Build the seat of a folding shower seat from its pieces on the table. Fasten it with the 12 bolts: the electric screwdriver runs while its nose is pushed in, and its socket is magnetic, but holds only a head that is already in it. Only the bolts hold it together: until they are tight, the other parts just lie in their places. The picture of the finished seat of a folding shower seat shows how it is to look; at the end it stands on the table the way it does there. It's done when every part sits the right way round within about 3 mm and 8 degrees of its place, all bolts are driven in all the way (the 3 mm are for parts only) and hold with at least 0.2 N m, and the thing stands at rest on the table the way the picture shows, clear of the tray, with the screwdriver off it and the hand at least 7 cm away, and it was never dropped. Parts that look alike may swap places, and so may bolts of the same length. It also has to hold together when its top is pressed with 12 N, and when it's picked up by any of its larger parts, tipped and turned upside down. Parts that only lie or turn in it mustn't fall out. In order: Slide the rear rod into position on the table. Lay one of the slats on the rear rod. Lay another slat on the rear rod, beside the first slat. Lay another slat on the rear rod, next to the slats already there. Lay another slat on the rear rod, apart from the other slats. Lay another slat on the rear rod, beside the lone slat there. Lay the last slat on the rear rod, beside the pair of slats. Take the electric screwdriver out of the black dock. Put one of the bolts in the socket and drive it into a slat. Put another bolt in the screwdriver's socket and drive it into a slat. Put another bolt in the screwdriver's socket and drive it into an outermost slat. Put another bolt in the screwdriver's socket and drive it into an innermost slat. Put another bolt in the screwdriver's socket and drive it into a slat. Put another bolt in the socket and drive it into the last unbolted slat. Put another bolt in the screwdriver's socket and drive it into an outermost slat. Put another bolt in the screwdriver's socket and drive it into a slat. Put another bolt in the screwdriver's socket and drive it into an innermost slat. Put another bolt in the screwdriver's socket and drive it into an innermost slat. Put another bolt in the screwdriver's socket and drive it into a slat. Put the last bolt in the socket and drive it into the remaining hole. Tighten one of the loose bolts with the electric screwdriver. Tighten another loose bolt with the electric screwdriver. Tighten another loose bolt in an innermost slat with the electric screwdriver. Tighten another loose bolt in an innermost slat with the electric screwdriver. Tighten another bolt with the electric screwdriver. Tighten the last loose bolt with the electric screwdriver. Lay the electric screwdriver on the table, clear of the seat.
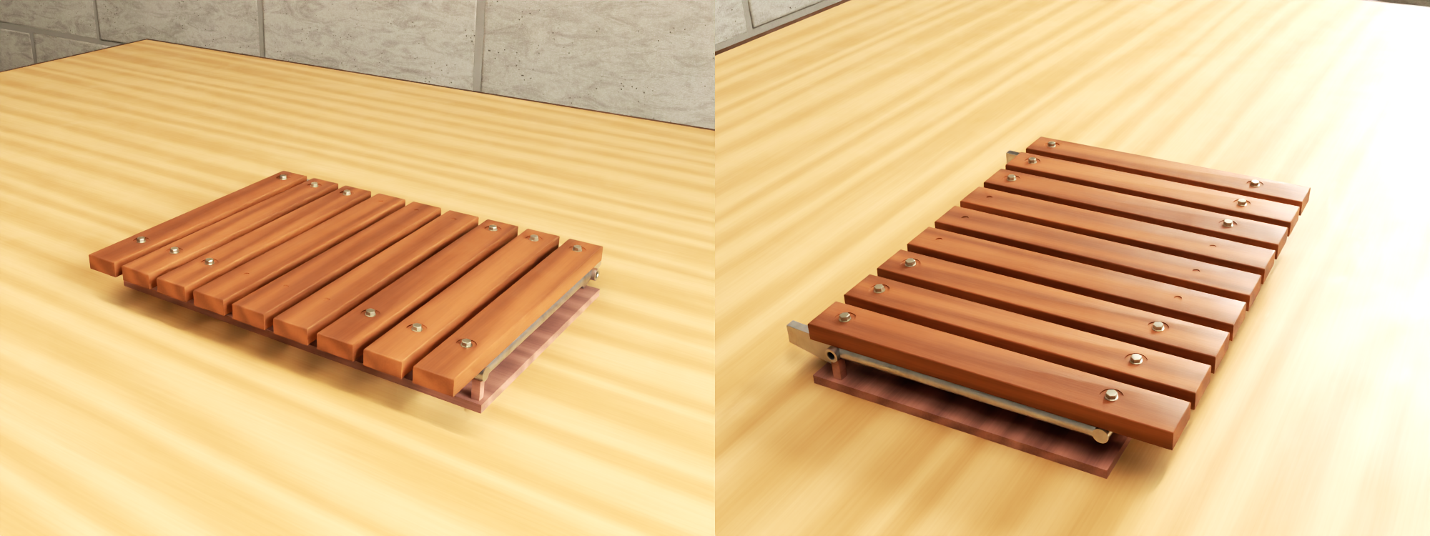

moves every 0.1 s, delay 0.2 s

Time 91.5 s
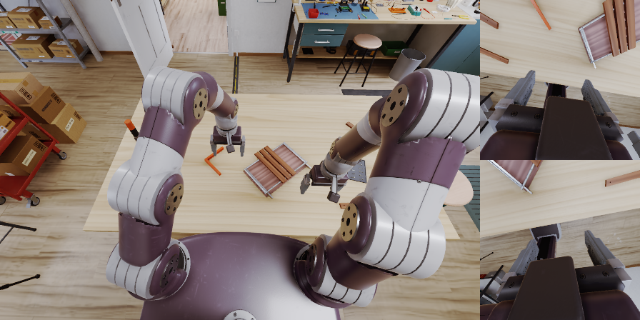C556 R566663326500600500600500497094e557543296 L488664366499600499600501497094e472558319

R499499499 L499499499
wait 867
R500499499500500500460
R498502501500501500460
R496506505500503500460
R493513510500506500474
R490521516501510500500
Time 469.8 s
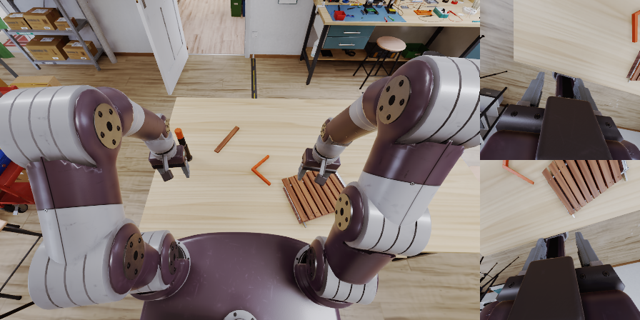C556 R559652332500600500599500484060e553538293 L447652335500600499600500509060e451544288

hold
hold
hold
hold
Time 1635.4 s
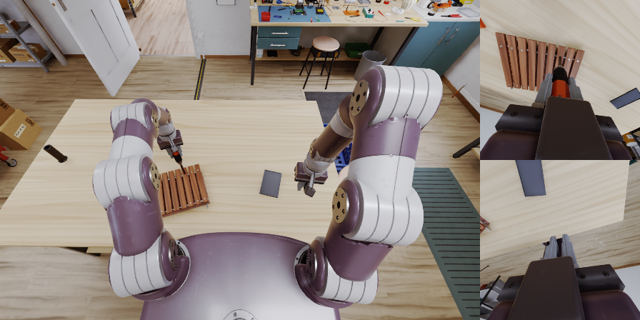C556 R557673333499600499599501486012e554550309 L427693385500600498595500531031e437589334

hold
L500502499
hold
L500502498
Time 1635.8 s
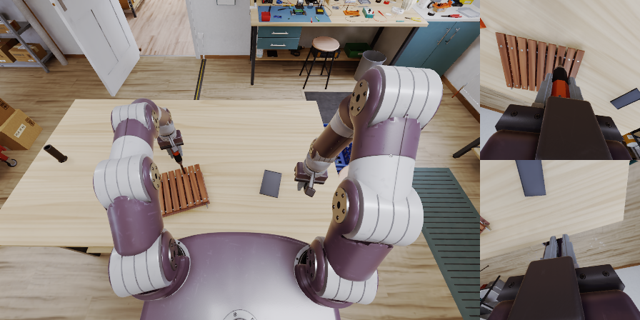C556 R557673333499600499599501486012e554550309 L427693385500600498595501531031e437590334

hold
L500503499
hold
hold
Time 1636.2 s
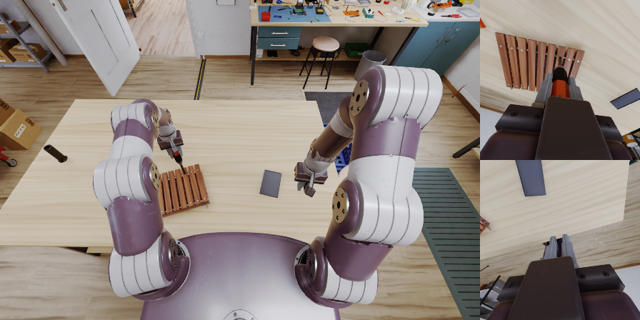C556 R557673333499600499599501486012e554550309 L427693385500600498595501531031e437590334

hold
hold
hold
L500502498
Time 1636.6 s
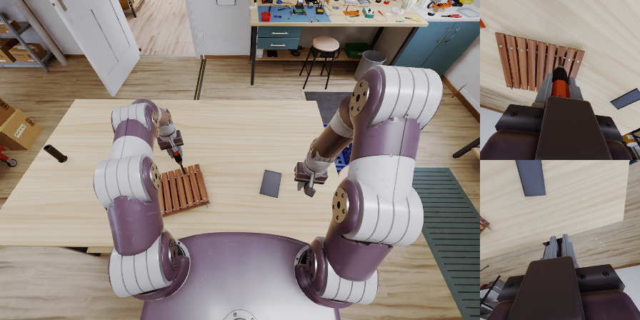C556 R557673333499600499599501486012e554550309 L427693385500600498595501531031e437590334

hold
hold
L500502499
hold
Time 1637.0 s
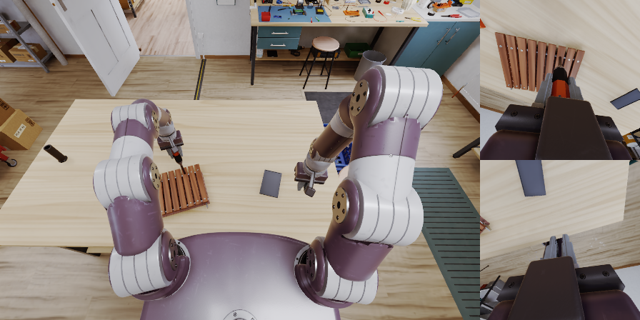C556 R557673333499600499599501486012e554550309 L427693384500600499595500532031e437590334

hold
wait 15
L500501499
L500499499
L500497499
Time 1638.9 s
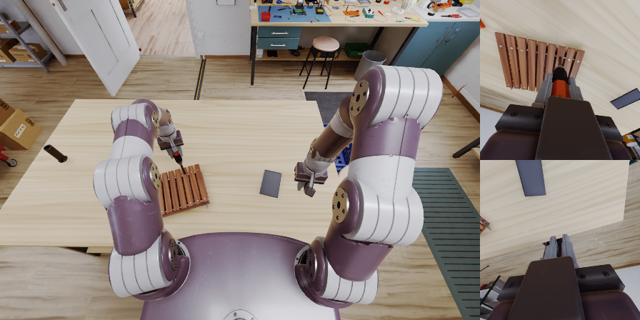C556 R557673333499600499599501486012e554550309 L427693385500600498595501531031e437590334

L500495499
L500492499
L498487499
L496485498
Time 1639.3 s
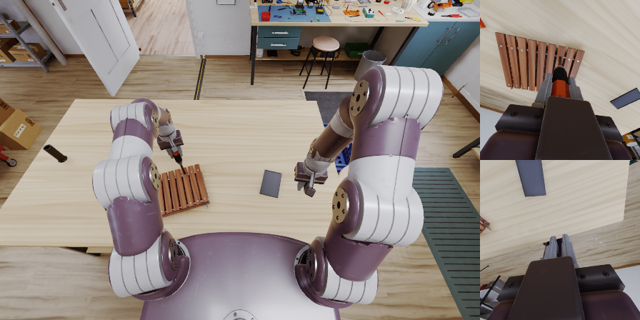C556 R557673333499600499599501486012e554550308 L427692384500600498595500531031e438588333

L491488495
L484490494
L477495493
L471499492
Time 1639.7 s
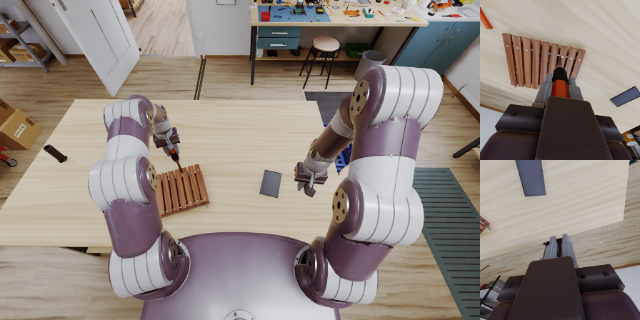C556 R557673333499600499599501486012e554550309 L422687383500600499595500531031e435585332

L468501491
L468501490
L469500489
L469499490
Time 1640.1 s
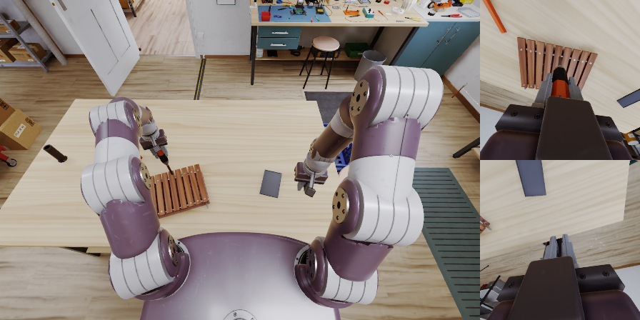C556 R557673333499600499599501486012e554550308 L409688380501600498595500531031e427586329

L472499492
L477499494
L484499495
L490498496
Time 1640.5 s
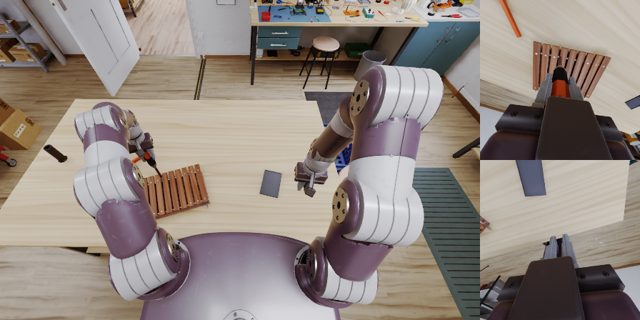C556 R557673333499600499599501486012e554550309 L396689376501600498595500531031e420588328

L495497497
hold
hold
hold
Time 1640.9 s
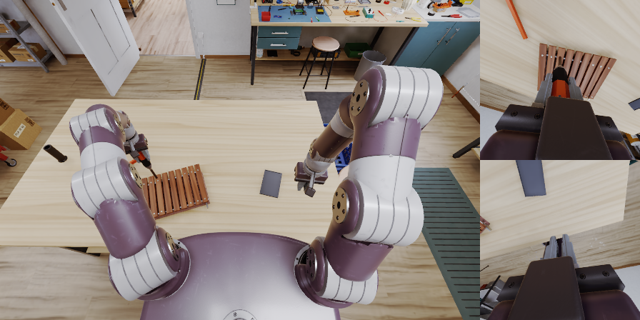C556 R557673333499600499599501486012e554550309 L393689376500600499595500531031e419589327

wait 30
L502499498
L502500496
L503502495
L503503494
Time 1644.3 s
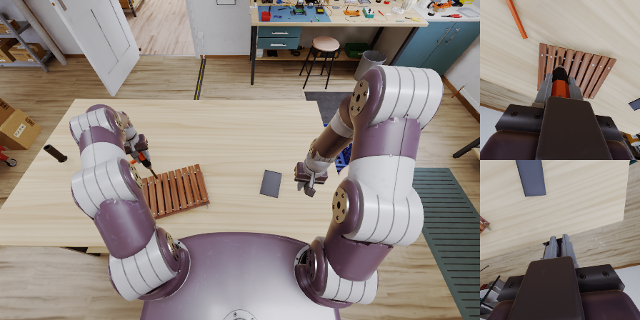C556 R557673333499600499599501486012e554550309 L393689375500600499595500531031e419589327

L502502495
L501500498
L501500499
hold
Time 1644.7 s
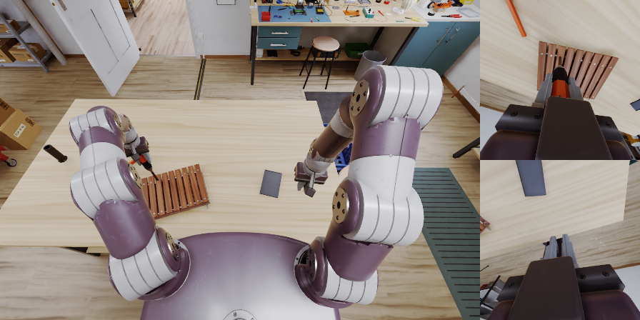C556 R557673333499600499599501486012e554550309 L394691374500600499595500531031e419589327

hold
L501498499
L500498499
hold
L500497498
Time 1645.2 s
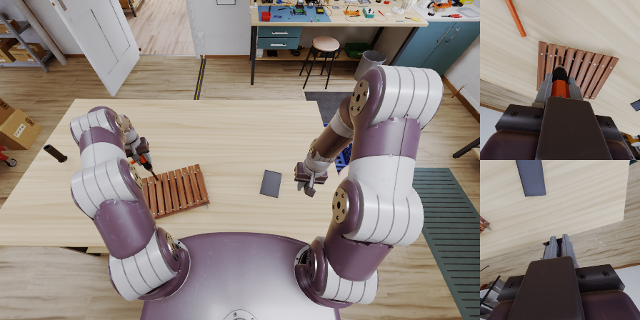C556 R557673333499600499599501486012e554550309 L394692374500600498595500531031e419589327

hold
L501498498
L502498498
L502498498
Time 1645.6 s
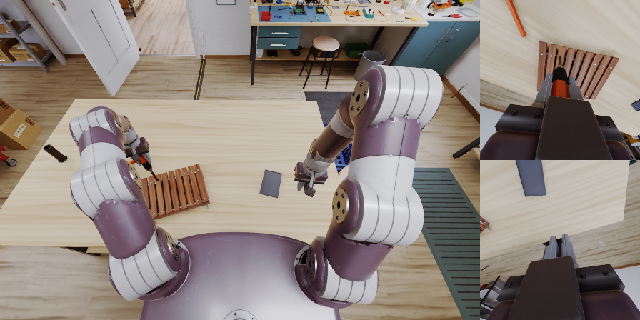C556 R557673333499600499599501486012e554550309 L394691374500600499595500531031e418589327

L503498499
hold
L502498500
L501499500
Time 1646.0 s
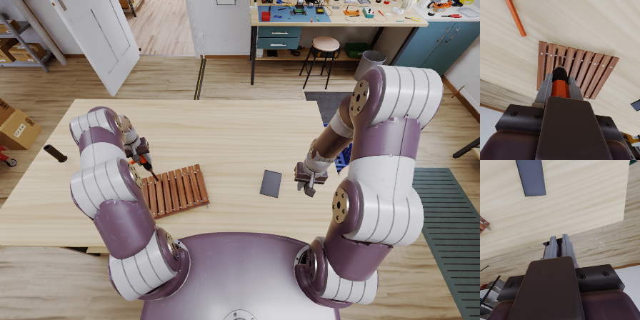C556 R557673333499600499599501486012e554550309 L394692374500600499595500531031e419589327

hold
L500500499
hold
L500501498
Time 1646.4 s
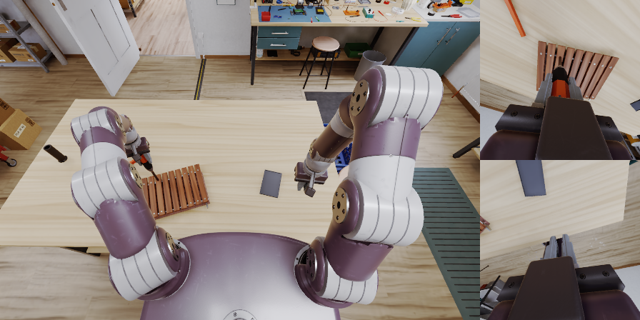C556 R557673333499600499599501486012e554550309 L394692374500600498595500531031e419589327

L500502498
hold
L500501499
L500502499
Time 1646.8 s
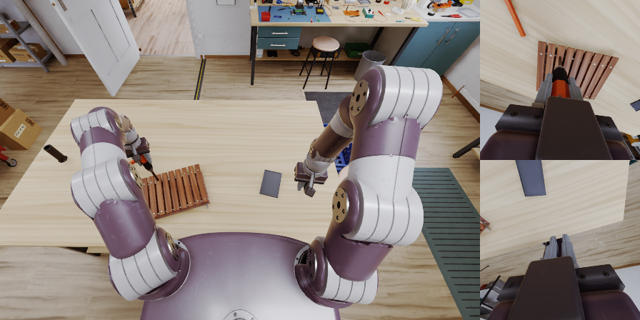C556 R557673333499600499599501486012e554550309 L394692374501600499595500531031e418590327

hold
L500502499
hold
hold
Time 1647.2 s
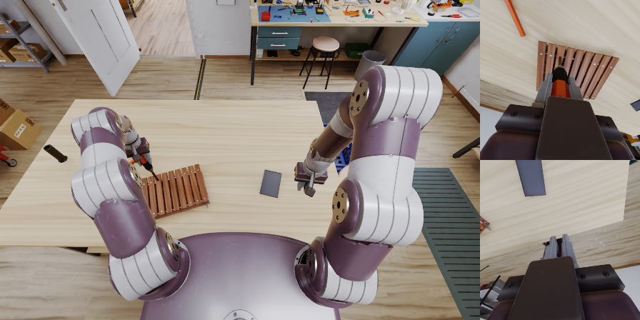C556 R557673333499600499599501486012e554550309 L394692374500600498595500531031e418590327

L501501499
hold
hold
hold
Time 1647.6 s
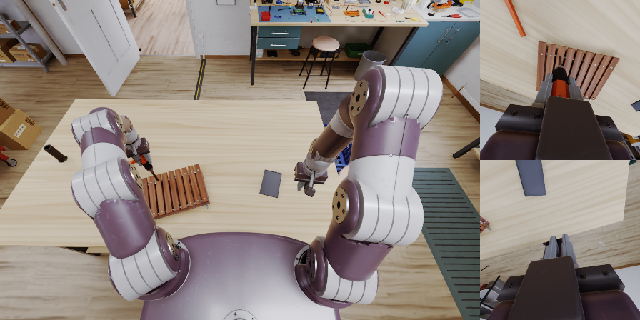C556 R557673333499600499599501486012e554550309 L394692374500600498595500531031e418590327

L500502499
hold
hold
hold
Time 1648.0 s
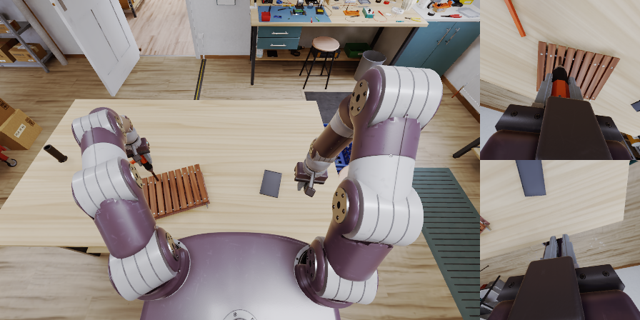C556 R557673333499600499599501486012e554550309 L394693374500600498595500531031e418591328

L501502499
hold
L500502499
L500502499
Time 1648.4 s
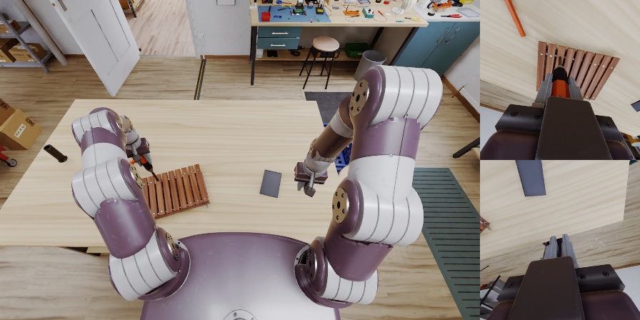C556 R557673333499600499599501486012e554550309 L394693374500600498595500531031e418591328

hold
L501503499
hold
L501503499
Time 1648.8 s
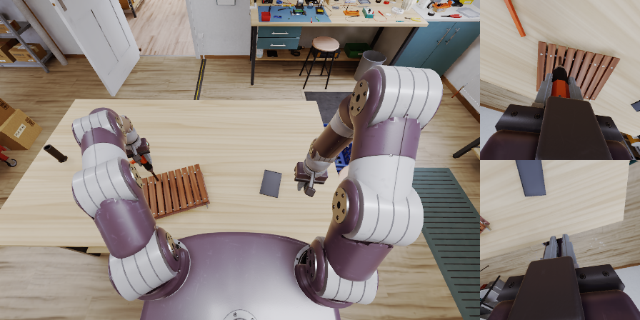C556 R557673333499600499599501486012e554550309 L394693374500600498595500531031e418591328

hold
L500503499
hold
hold
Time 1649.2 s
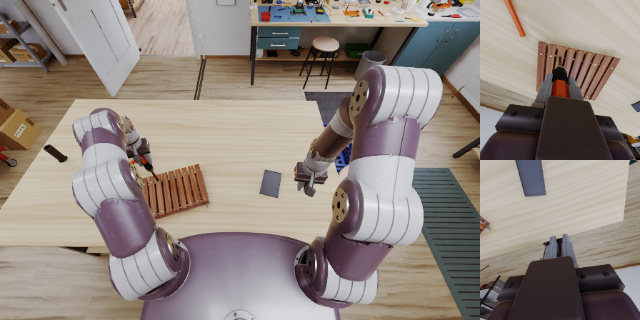C556 R557673333499600499599501486012e554550309 L394693374500600498595500531031e418591328

hold
hold
hold
hold
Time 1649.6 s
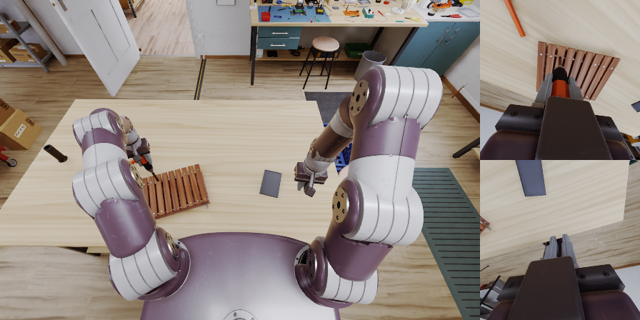C556 R557673333499600499599501486012e554550309 L394693374500600498595500531031e418591328

hold
hold
hold
hold
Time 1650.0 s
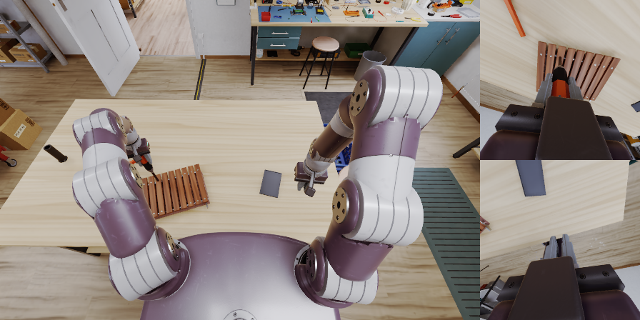C556 R557673333499600499599501486012e554550309 L394693374500600498595500531031e418591328

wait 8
L501501499
L501500499
L501499498
L501497498
L500495499
L497493499
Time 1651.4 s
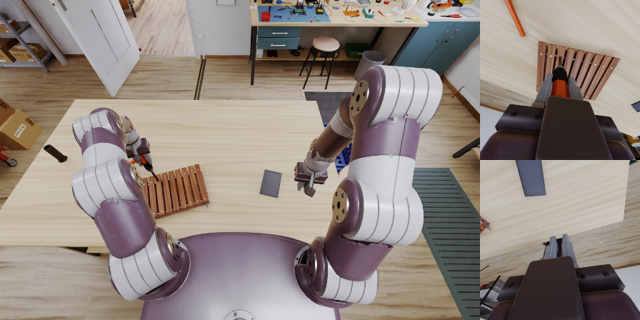C556 R557673333499600499599501486012e554550309 L394693374500600498595500531031e418590327

L492490499
L488489498
L486491497
L485493498
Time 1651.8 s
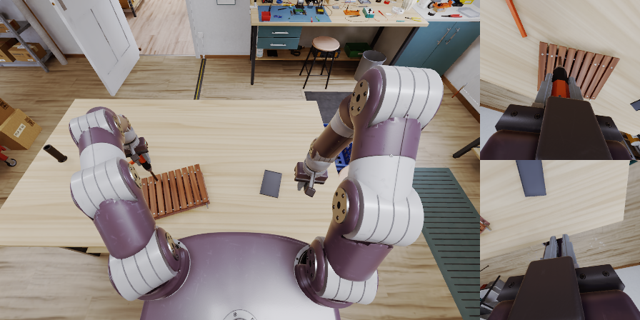C556 R557673333499600499599501486012e554550308 L392691374501600499595500531031e417589326

L488495499
L493496499
L497497499
hold
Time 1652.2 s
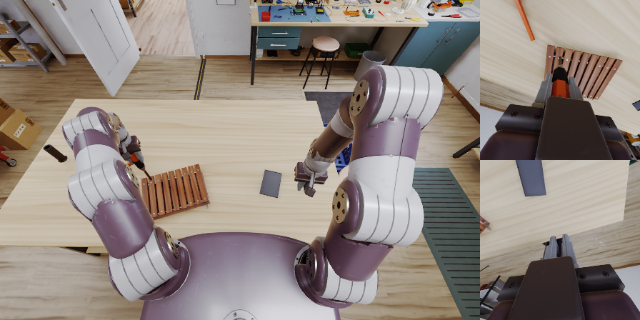C556 R557673333499600499599501486012e554550309 L386689373501600498595500531031e414590325

hold
hold
hold
hold
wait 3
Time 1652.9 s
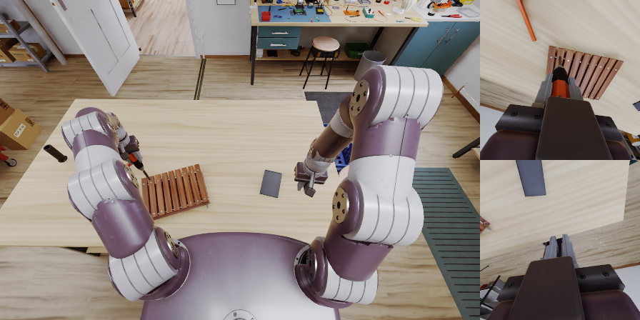C556 R557673333499600499599501486012e554550309 L385689373500600499595500531031e414590325

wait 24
L501498498
L502499496
L503500494
L503502493
L502502494
L502501496
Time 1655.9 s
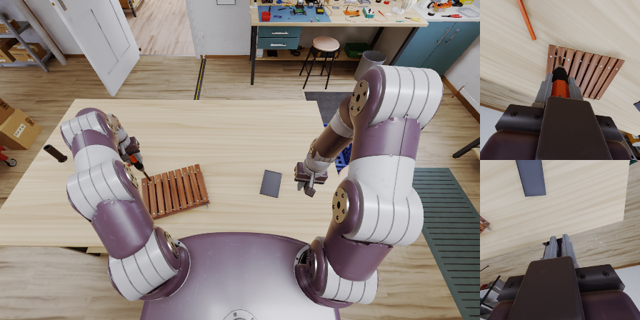C556 R557673333499600499599501486012e554550309 L386690372500600499595500531031e414590325

L501501497
L501500498
L501499499
L501499500
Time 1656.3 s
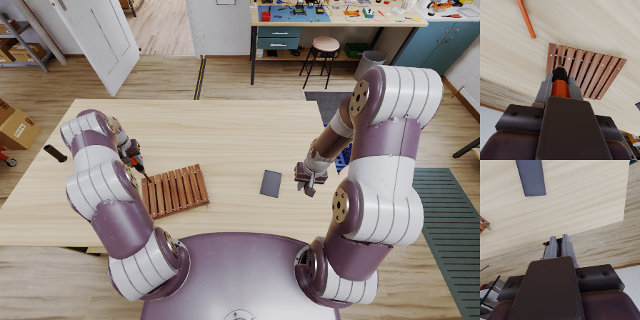C556 R557673333499600499599501486012e554550309 L386691371500600499595500531031e414590325

hold
hold
hold
L500498498
L501498497
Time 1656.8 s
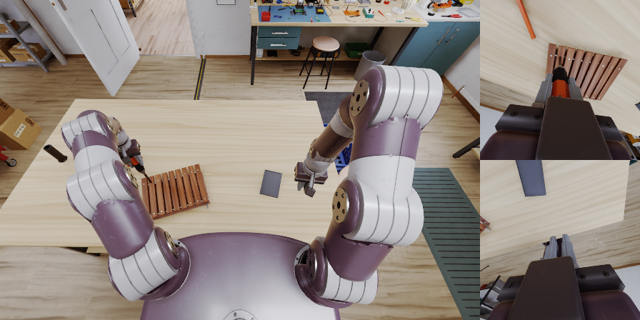C556 R557673333499600499599501486012e554550309 L386691371500600499595500531031e414591325

hold
L502497499
L503498499
hold
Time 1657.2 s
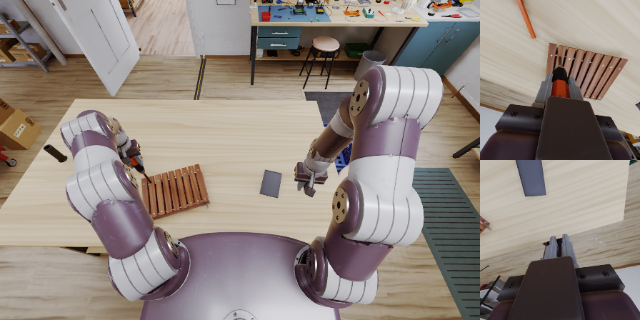C556 R557673333499600499599501486012e554550309 L386691371500600499595500531031e414590325

L502498500
L501498500
hold
L500499499
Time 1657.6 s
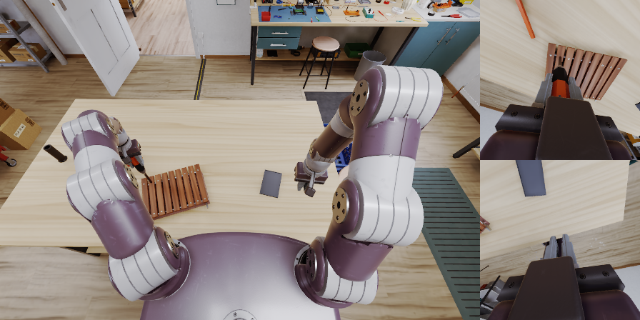C556 R557673333499600499599501486012e554550309 L386692371500600499595500531031e414590325

hold
L501499498
L501500498
hold
